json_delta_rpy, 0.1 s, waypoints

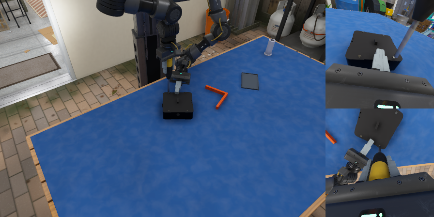R 424 -61 204, 0 0 -100, 34 -94 0, 36. L 440 -20 63, 83 -51 -20, -52 -85 1, 0. Base. Camera 1326 -392 873, -68 22 -70, 33 94 -2

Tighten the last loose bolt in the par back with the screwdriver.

{"right": {"position": {"x": 0.8, "y": 0.7, "z": 0.1}, "rotation": {"roll": 0.2, "pitch": 0.1, "yaw": 0.0}, "grip": 0.00}, "left": {"position": {"x": -1.5, "y": 0.8, "z": -8.7}, "rotation": {"roll": 1.3, "pitch": 1.5, "yaw": -0.2}}, "base": {"forward": -0.2, "left": 0.0, "turn_left": 0.1}}
